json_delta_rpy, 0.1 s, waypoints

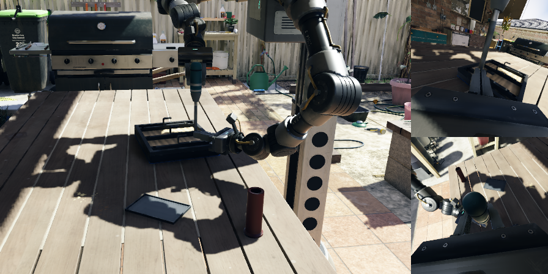R 352 238 286, 0 77 -64, 100 -1 0, 36. L 344 243 110, 81 -58 -2, -58 -81 0, 1. Base. Camera 407 1458 543, -7 -94 -34, -100 7 2

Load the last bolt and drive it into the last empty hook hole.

{"right": {"position": {"x": -0.1, "y": -0.8, "z": 0.4}, "rotation": {"roll": 0.3, "pitch": 0.0, "yaw": -0.2}, "grip": 0.24}, "left": {"position": {"x": -0.2, "y": -0.3, "z": 0.4}, "rotation": {"roll": 0.1, "pitch": 0.0, "yaw": 0.0}, "grip": 0.12}, "base": {"forward": 0.1, "left": 0.1, "turn_left": -0.1}}
